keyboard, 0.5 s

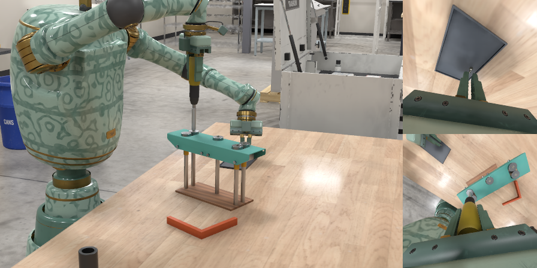R -17 288 1709, -1 100 0, 49 1 -87, 34. L 158 601 1936, -4 92 -40, 100 1 -8, 8. Base. Camera 635, 0 26 97, 100 -1 0

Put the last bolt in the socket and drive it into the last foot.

R> r12 x10 L> f13 s7
